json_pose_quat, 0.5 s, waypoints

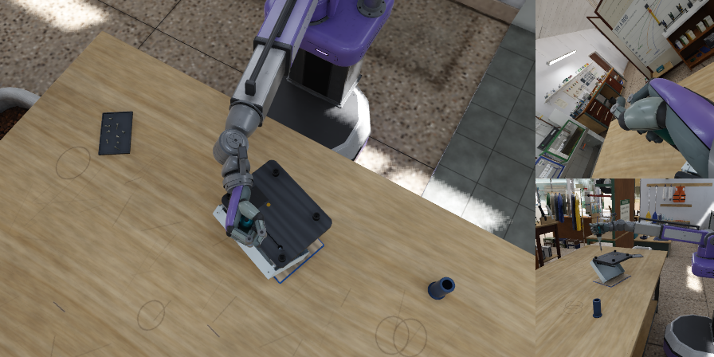R 811 328 366, 14 99 -8, 99 -15 -4, 0, tips 37 65 102, 19 32 74, 5 29 74, -8 25 70, -22 29 72. Base. Camera 1023 477 1300, -33 -22 -92, -53 85 -2
{"arm": {"position": [0.811, 0.328, 0.366], "rotation": [0.455, -0.564, -0.469, -0.505], "gripper": 0.000, "thumb": [0.037, 0.065, 0.102], "index": [0.019, 0.032, 0.074], "middle": [0.005, 0.029, 0.074], "ring": [-0.008, 0.025, 0.070], "little": [-0.022, 0.029, 0.072]}, "base": [0.000, 0.000, 0.000]}

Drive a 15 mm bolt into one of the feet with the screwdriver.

{"arm": {"position": [0.799, 0.403, 0.377], "rotation": [0.467, -0.532, -0.462, -0.534], "thumb": [0.034, 0.067, 0.101], "index": [0.019, 0.031, 0.073], "middle": [0.006, 0.029, 0.072], "ring": [-0.009, 0.027, 0.052], "little": [-0.019, 0.028, 0.047]}}
